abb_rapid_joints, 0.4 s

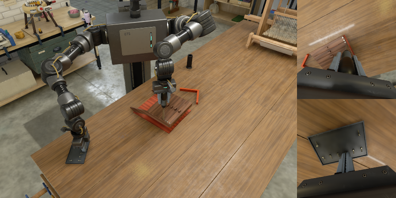R joints 89 37 -113 72 -67 6 49, 592 -380 15, 0 0 -100, -97 23 0, 2. L joints 117 7 -115 94 -67 26 -3, 525 70 221, 0 0 -100, 0 -100 0, 35. Torso joints 680. Base. Camera 1377 -139 1008, -74 11 -66, 17 98 -3
T_ROB_R: MoveAbsJ [89.0,37.0,-113.3,71.5,-67.0,6.5,49.1], vmax, fine, tool0;
T_ROB_R: g_MoveTo 1.6;
T_ROB_L: MoveAbsJ [117.4,6.8,-114.7,94.3,-66.9,25.6,-3.2], vmax, fine, tool0;
T_ROB_L: g_MoveTo 34.6;
Set_torso [679.9];
Set_base [0.0,0.0,0.0];

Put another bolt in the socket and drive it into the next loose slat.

T_ROB_R: MoveAbsJ [88.9,37.0,-113.3,71.5,-66.9,6.5,49.0], vmax, fine, tool0;
T_ROB_R: g_MoveTo 0.0;
T_ROB_L: MoveAbsJ [117.2,6.9,-114.7,94.6,-66.8,25.4,-3.1], vmax, fine, tool0;
T_ROB_L: g_MoveTo 24.6;
